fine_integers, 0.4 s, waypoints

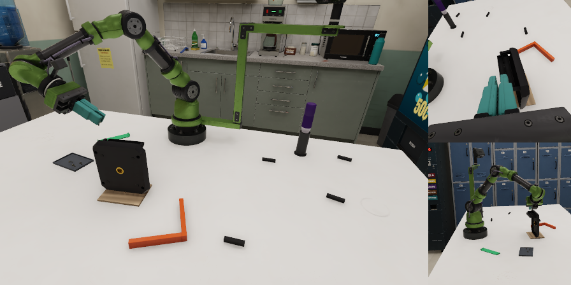R 377 -113 220, -8 83 -55, 100 9 0, 6. Camera 877 353 468, -86 -22 -47, -26 96 3
37688,-11338,21998,-15342,-16860,-8258,631

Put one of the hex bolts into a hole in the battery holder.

38381,-7516,19719,-14649,-16334,-8662,559
